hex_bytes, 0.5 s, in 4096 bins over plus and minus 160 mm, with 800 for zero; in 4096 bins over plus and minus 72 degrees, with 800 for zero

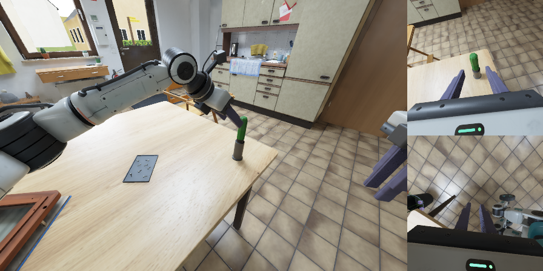R 401 285 211, 0 100 0, -23 0 -97, 25. L 95 227 447, 56 70 43, 61 0 -79, 60. Base. Camera 439, 0 55 84, 100 0 0

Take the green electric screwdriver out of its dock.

800800800800800800CDD7DF7E184C800800800875800800800
